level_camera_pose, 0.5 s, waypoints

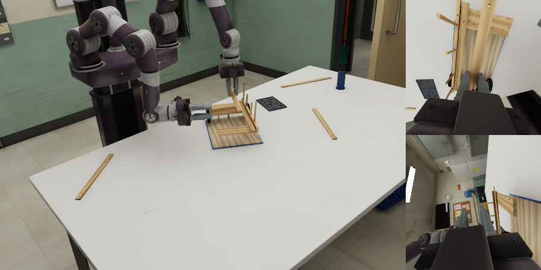R -25 615 1351, 100 0 -10, 0 100 0, 28. L 77 604 1499, 1 100 -1, -99 1 -10, 18. Base. Camera 794, -4 47 88, 100 8 0
R494654588600500490500600500028 L519651625501600499401501490018 B500500500

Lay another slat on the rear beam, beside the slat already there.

R506653611599500511500600500028 L519651625501600499401501490015
